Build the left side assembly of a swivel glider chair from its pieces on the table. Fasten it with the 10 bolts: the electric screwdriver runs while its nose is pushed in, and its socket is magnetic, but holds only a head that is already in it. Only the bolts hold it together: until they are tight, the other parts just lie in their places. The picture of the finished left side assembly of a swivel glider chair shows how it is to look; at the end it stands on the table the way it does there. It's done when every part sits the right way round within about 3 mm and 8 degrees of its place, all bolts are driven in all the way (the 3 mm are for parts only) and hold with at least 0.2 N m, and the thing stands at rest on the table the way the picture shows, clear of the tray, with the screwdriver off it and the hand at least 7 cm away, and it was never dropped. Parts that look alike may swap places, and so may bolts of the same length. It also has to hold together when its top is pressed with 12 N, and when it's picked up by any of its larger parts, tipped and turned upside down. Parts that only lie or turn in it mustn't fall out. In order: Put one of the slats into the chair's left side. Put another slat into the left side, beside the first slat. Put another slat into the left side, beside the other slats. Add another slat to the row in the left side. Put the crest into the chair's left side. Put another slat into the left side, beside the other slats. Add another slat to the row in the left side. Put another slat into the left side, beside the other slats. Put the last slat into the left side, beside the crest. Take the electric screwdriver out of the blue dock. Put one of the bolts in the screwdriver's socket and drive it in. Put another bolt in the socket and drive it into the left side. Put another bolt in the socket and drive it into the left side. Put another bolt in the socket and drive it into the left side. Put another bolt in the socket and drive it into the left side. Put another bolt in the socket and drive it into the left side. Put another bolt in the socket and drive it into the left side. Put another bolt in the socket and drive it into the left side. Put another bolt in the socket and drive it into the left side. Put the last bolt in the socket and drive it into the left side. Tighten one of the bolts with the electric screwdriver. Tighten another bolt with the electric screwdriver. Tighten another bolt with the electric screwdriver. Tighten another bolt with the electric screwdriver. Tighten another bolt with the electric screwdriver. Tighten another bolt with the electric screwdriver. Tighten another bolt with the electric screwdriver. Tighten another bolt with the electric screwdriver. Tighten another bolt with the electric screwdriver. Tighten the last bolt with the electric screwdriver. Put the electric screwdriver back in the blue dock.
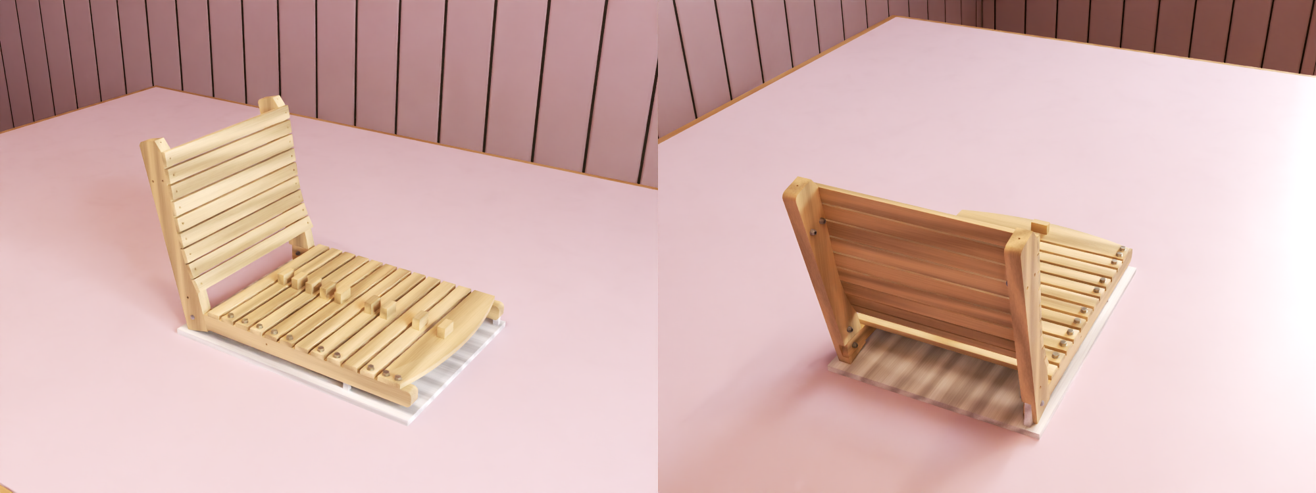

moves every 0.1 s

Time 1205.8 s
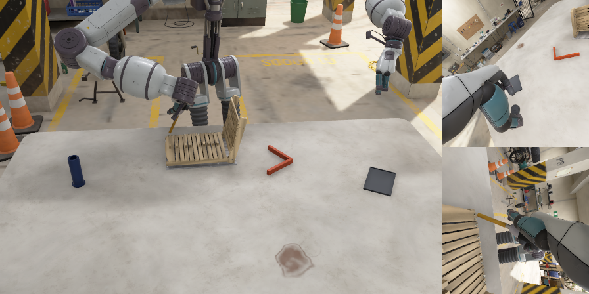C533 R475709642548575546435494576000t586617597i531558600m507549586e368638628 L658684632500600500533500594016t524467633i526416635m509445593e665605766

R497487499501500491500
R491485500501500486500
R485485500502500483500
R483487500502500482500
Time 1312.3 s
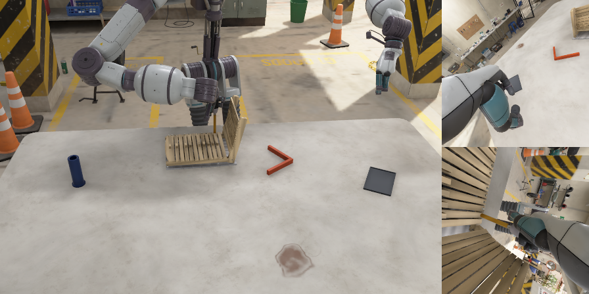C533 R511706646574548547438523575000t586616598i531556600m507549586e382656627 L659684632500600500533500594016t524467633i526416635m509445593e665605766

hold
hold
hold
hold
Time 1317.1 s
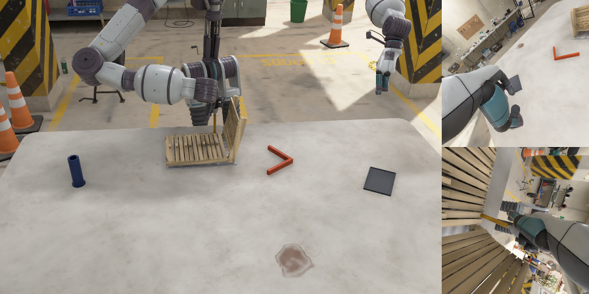C533 R511706646574548547438523575000t586617598i531556600m507549586e382656627 L659684632500600500533500594016t524467633i526416635m509445593e665605766

hold
hold
hold
hold
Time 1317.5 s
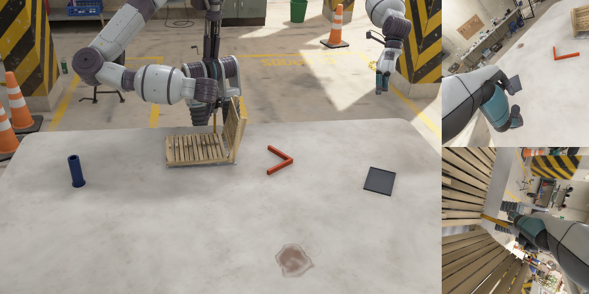C533 R511706646574548547438523575000t586617598i531556600m507549586e382656627 L659684632500600500533500594016t524467633i526416635m509445593e665605766

hold
hold
hold
hold
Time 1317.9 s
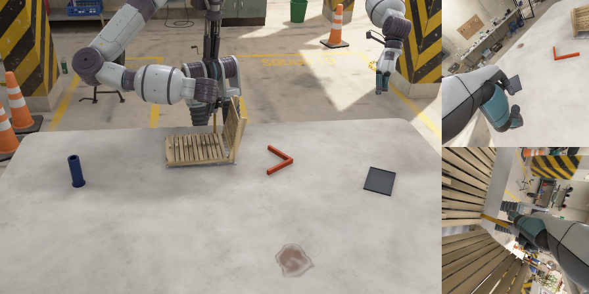C533 R511706646574548547438523575000t586617598i531556600m507549586e382656627 L659684632500600500533500594016t524467633i526416635m509445593e665605766

hold
hold
hold
hold
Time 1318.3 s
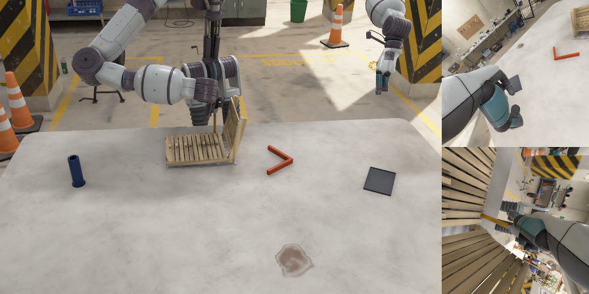C533 R511706646574548547438523575000t586617598i531556600m507549586e382656627 L659684632500600500533500594016t524467633i526416635m509445593e665605766

hold
hold
hold
hold
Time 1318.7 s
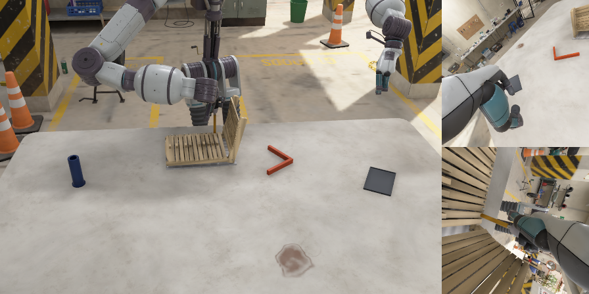C533 R511706646574548547438523575000t586617598i531556600m507549586e382656627 L659684632500600500533500594016t524467633i526416635m509445593e665605766

hold
hold
hold
hold
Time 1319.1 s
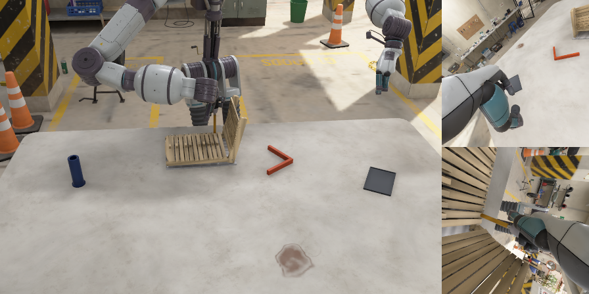C533 R511706646574548547438523575000t586617598i531556600m507549586e382656627 L659684632500600500533500594016t524467633i526416635m509445593e665605766

hold
hold
hold
hold
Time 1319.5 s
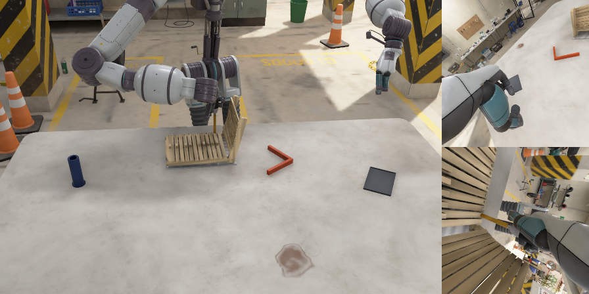C533 R511706646574548547438523575000t586617598i531556600m507549586e382656627 L659684632500600500533500594016t524467633i526416635m509445593e665605766

hold
hold
hold
hold
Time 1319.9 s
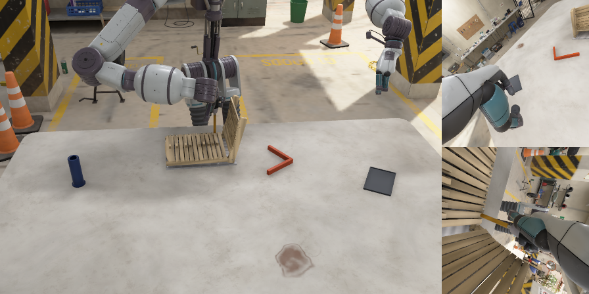C533 R511706646574548547438523575000t586617598i531556600m507549586e382656627 L659684632500600500533500594016t524467633i526416635m509445593e665605766

hold
hold
hold
hold
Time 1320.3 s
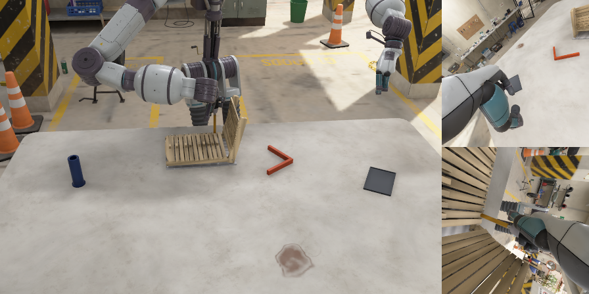C533 R511706646574548547438523575000t586617598i531556600m507549586e382656627 L659684632500600500533500594016t524467633i526416635m509445593e665605766

hold
hold
hold
hold
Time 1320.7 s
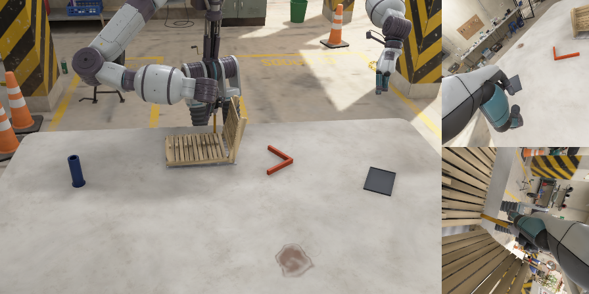C533 R511706646574548547438523575000t586617598i531556600m507549586e382656627 L659684632500600500533500594016t524467633i526416635m509445593e665605766

hold
hold
hold
hold
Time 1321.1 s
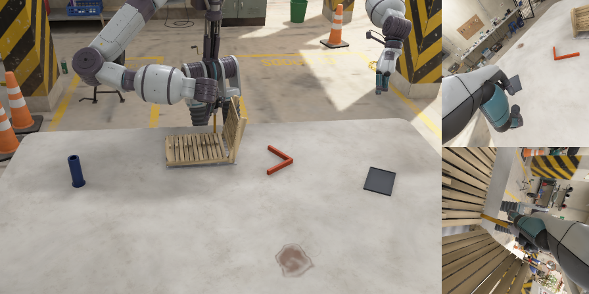C533 R511706646574548547438523575000t586617598i531556600m507549586e382656627 L659684632500600500533500594016t524467633i526416635m509445593e665605766

hold
hold
hold
hold
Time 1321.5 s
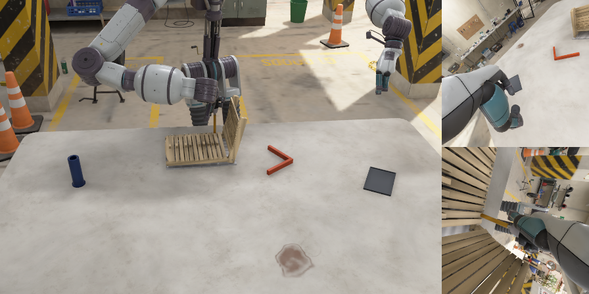C533 R511706646574548547438523575000t586617598i531556600m507549586e382656627 L659684632500600500533500594016t524467633i526416635m509445593e665605766

hold
hold
hold
hold
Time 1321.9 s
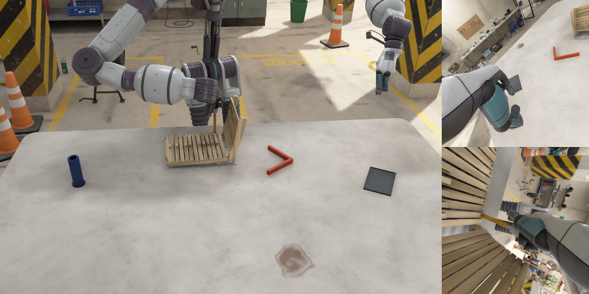C533 R511706646574548547438523575000t586617598i531556600m507549586e382656627 L659684632500600500533500594016t524467633i526416635m509445593e665605766

hold
hold
hold
hold
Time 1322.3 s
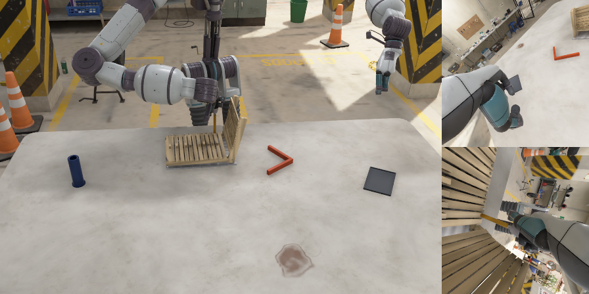C533 R511706646574548547438523575000t586617598i531556600m507549586e382656627 L659684632500600500533500594016t524467633i526416635m509445593e665605766

hold
hold
hold
hold
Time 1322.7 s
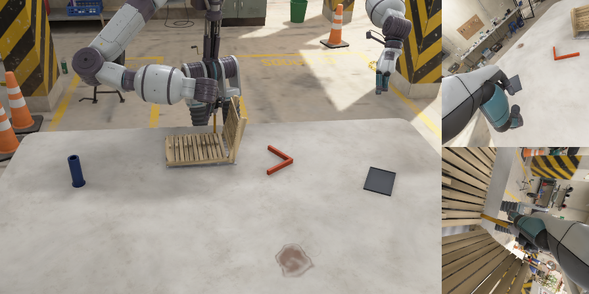C533 R511706646574548547438523575000t586617598i531556600m507549586e382656627 L659684632500600500533500594016t524467633i526416635m509445593e665605766

hold
hold
hold
R500501499
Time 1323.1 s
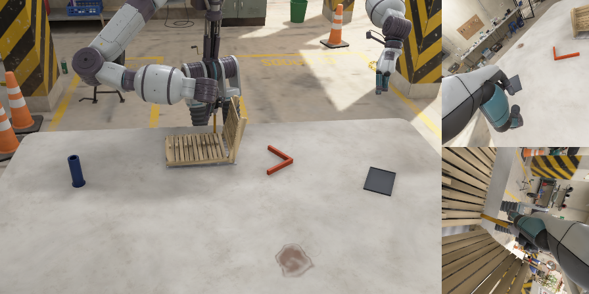C533 R511706646574548547438523575000t586617598i531556600m507549586e382656627 L659684632500600500533500594016t524467633i526416635m509445593e665605766

R500499499
R498497498503500497500
R493496496505500493500
R488496494507501489500
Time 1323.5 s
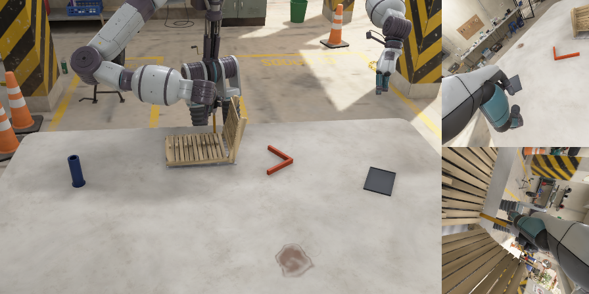C533 R509704645577541549439523576000t586617597i531556600m507549587e380655628 L659685632500600500533500594016t524467633i526416635m509445593e665605766

R485496492508501487500
R484497491509500486500
R484497490509500486500
R484498490509500485500
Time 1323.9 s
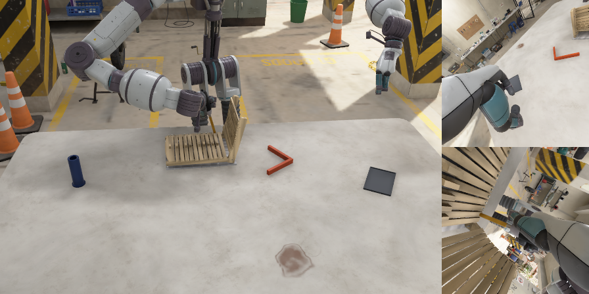C533 R503701641583519552444526579000t586617597i531556600m507549587e374653633 L659684632500600500533500594016t524467633i526416635m509445593e665605766

R484499490509500485500
R487498492507500489500
R493496495504500494500
R497493498
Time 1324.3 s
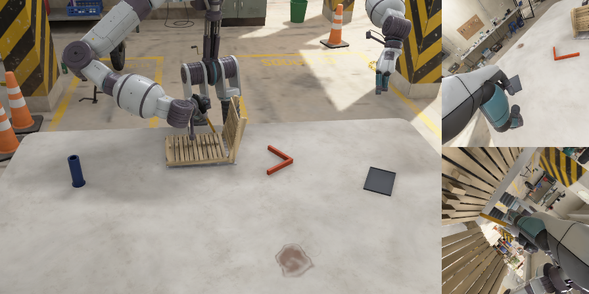C533 R498699638585503553448527581000t586617597i531556600m507549587e372653636 L658684632500600500533500594016t524467633i526416635m509445593e665605766

R497490499
R496487499
R495485498
R495485497
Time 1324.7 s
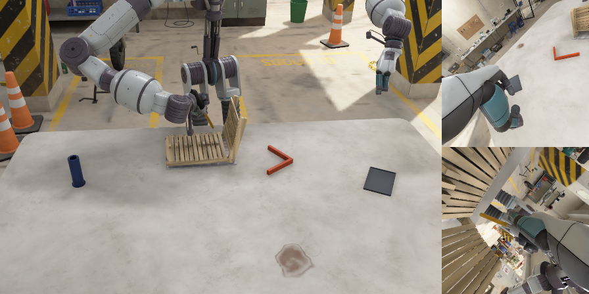C533 R497693638585503553448527581000t586617597i531556600m507549587e369649635 L659684632500600500533500594016t524467633i526416635m509445593e665605766

R496487497
R497486498
R499479499500501501500
R494472496500503502500
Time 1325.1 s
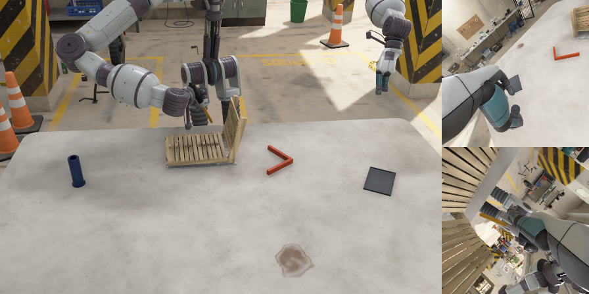C533 R495685637585504552449526582000t586617597i531556600m507549587e367645635 L659684632500600500533500594016t524467633i526416635m509445593e665605766

R483468489500505503500
R472471482500507503500
R465478476500508504500
R462486473500509504500
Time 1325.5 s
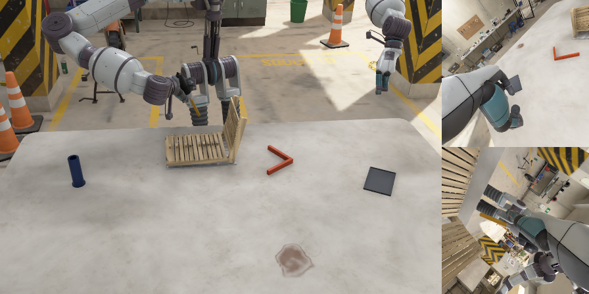C533 R483674628590509542457524587000t586617597i531556600m507549587e357627636 L658684632500600500533500594016t524467633i526416635m509445593e665605766

R460493471500510505500
R458497472500510505500
R457498473499511505500
R459498473499511506500
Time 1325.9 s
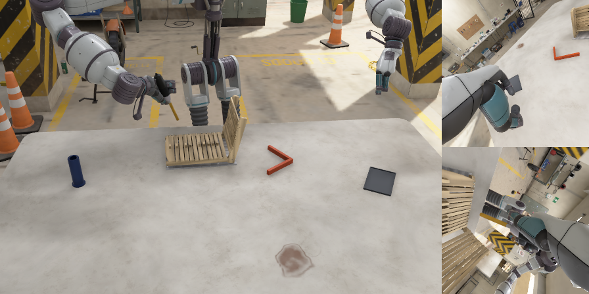C533 R465673615595515527470522593000t586617597i531556600m507549587e349603639 L659684632500600500533500594016t524467633i526416635m509445593e665605766

R460498472500511507500
R461498471500512507500
R461498470499512506500e498462505
R461498470499512506500
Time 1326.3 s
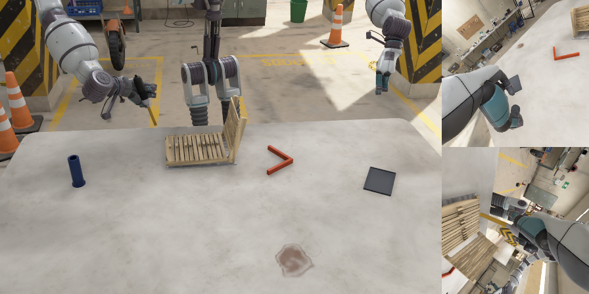C533 R448673601597524510485520597000t586617597i531556600m507549587e348584641 L659684632500600500533500594016t524467633i526416635m509445593e665605766

R459500471499512507500
R458503472500512507500
R459501470500512506500
R460500468499512507500
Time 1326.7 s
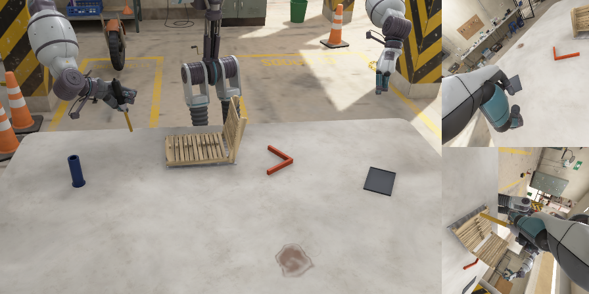C533 R429674588594532493501519598000t586617597i531556600m507549587e348573642 L659684632500600500533500594016t524467633i526416635m509445593e665605766

R461500467499512507500
R461501467500511506500
R460502468500511506500
R459503470499510505500
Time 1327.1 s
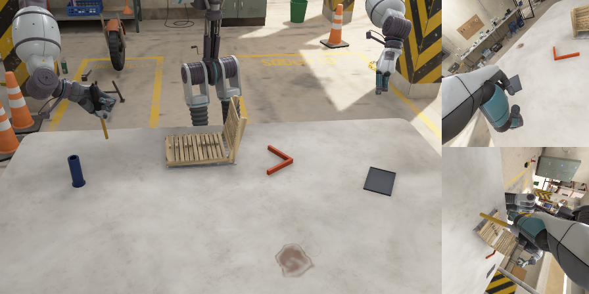C533 R412675573589540478515520597000t586617597i531556600m507549587e348571643 L659684632500600500533500594016t524467633i526416635m509445593e665605766

R458502472499510505500
R460502474500509505500
R465502475500507504500
R471506478499505503500
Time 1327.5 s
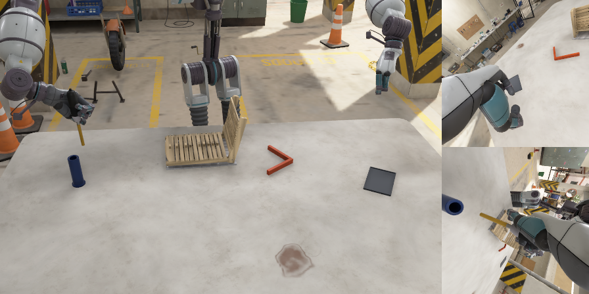C533 R395676562584545468524522594000t586617597i531556600m507549587e348574642 L659684632500600500533500594016t524467633i526416635m509445593e665605766

R477509481500504502500
R484511487
R491512493500501501500
R497510498
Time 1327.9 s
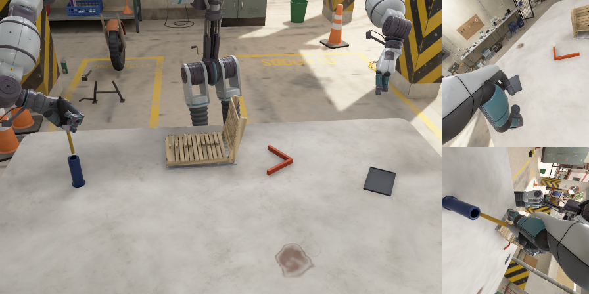C533 R388681557582545466527522594000t586617597i531556600m507549587e347584641 L658684632500600500533500594016t524467633i526416635m509445593e665605766

hold
hold
hold
hold
R500500500500500501500
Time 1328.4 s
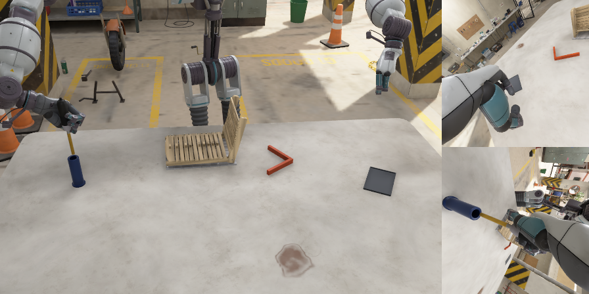C533 R388682557582546466527522594000t586617597i531556600m507549587e347585641 L659684632500600500533500594016t524467633i526416635m509445593e665605766

hold
hold
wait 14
R500501499
R500503498
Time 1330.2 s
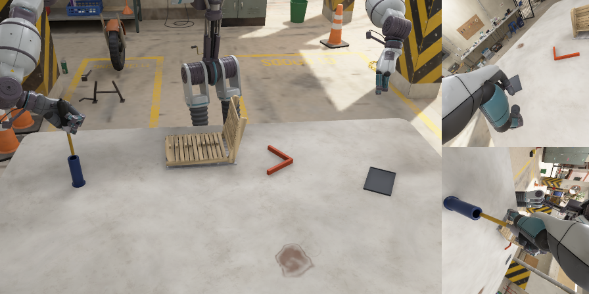C533 R388682556582546466527523594000t586617597i531556600m507549587e347585641 L659684632500600500533500594016t524467633i526416635m509445593e665605766

R500504497
R499504497
R498507499
R499510501
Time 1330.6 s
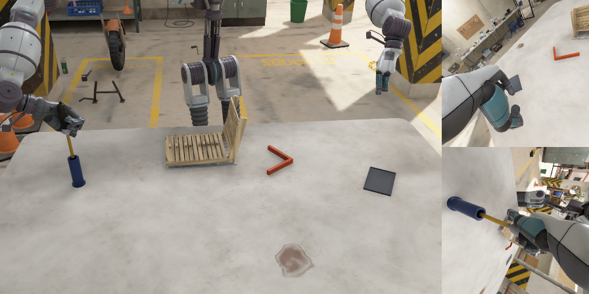C533 R388684555582546466527522594000t586617597i531556600m507549587e347589641 L659684632500600500533500594016t524467633i526416635m509445593e665605766

R500511501
R499512500
R500517500
R501521500
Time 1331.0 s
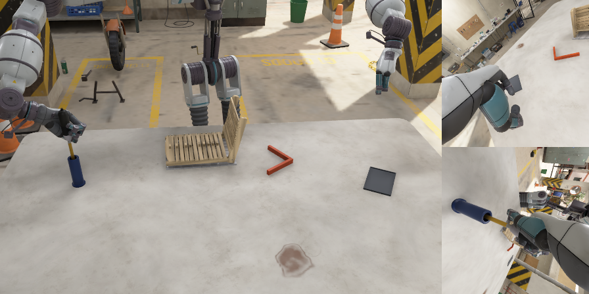C533 R388692556582546466527522594000t586617597i531556600m507549587e348595641 L659684632500600500533500594016t524467633i526416635m509445593e665605766

R501523500
R500525500
R500524501
R500521501
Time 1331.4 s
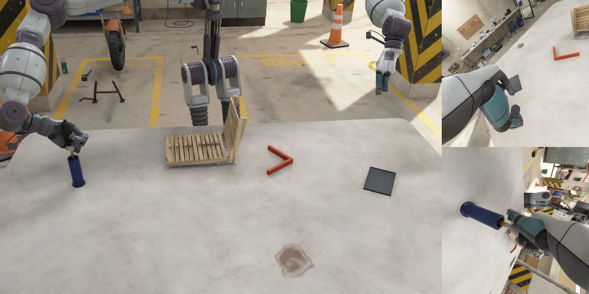C533 R388702556582545466527522594000t586617597i531556600m507549587e349605640 L658684632500600500533500594016t524467633i526416635m509445593e665605766

R500516501
R500512500
R499508499
R500506499
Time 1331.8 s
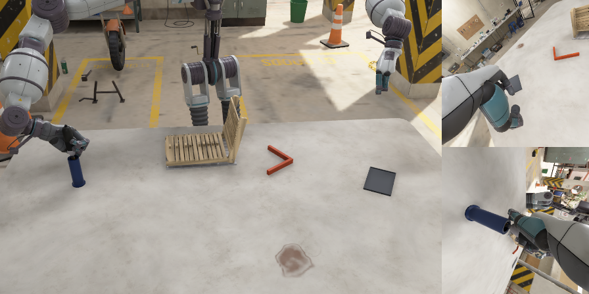C533 R387707556582547466527522594000t584618596i531556600m507549586e350610640 L659684633500600500533500594016t524467633i526416635m509445593e665605766

hold
hold
R501501498
hold
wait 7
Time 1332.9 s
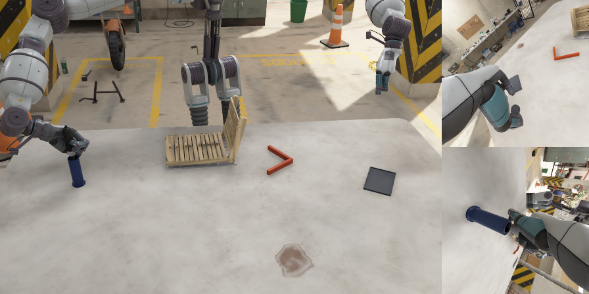C533 R387707556581547465527522594000t584619596i531556600m507549586e350610640 L659684632500600500533500594016t524467633i526416635m509445593e665605766

R501501498499499498500i500499495m500501494
Rm500502496e501501497
Ri501503493m501505501
Ri501506497m501512508
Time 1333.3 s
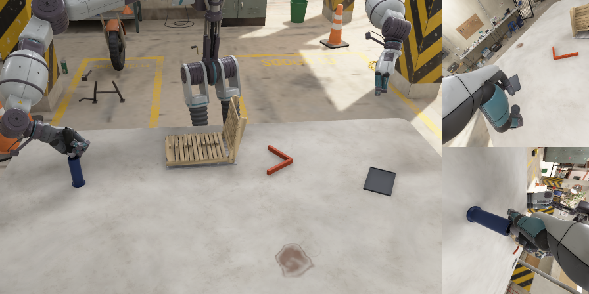C533 R387708556582546466527521594000t586618596i532558600m507551589e350610639 L658685632500600500533500594016t524467633i526416635m509445593e665606766

Ri501506492m501511505
Rt497500503i501509497m500516513
Ri500505496m500508508
Rt496500504i500508499m499509512
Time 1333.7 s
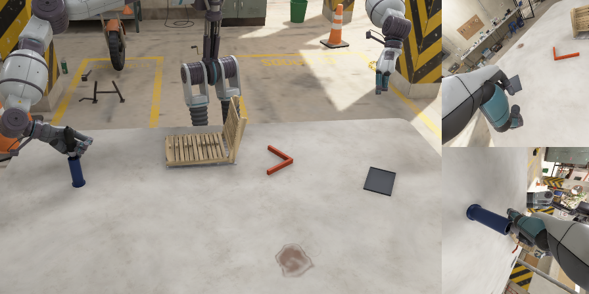C533 R388708556582544465528522593000t587617596i532565602m507567601e350610640 L658684632500600500533500594016t524467633i526416635m509445593e665606766

Rt494501504i501508498m500503505
R500500499t493501504i500511504m500505510
Rt493501504i501507500m500501503
R501499499t493501504i501509506m500506509
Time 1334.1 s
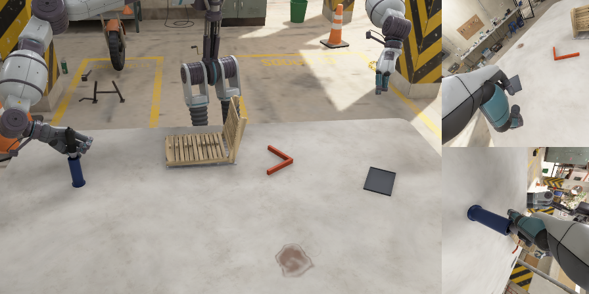C533 R387708556582545465527522594000t585618598i533576606m507571610e350610640 L658684632500600500533500594016t524467633i526416635m509445593e665606766

R500498498t494501504i500503502m500502503
R498498496t494501503i500507506m500508510
R495498496i500502504m500502503
R493498495t496500502i500509510m500509509
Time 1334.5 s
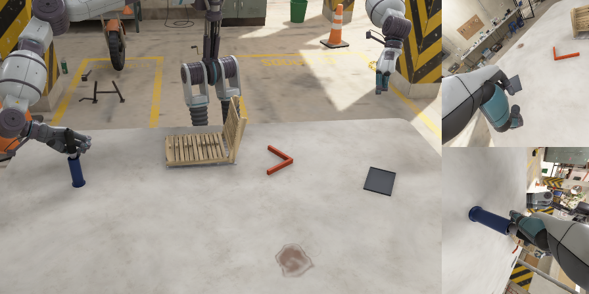C533 R385707555582545465528522594000t578620599i533582614m507578619e350611639 L659684632500600500533500594016t524467633i526416635m509445593e665606766

R491499494t498499502i500503506m500502502
R491501495t500499501i500506508m500511509
R490501495t502499500i500497501m500504504
R489501496t504498500i500507506m500513508
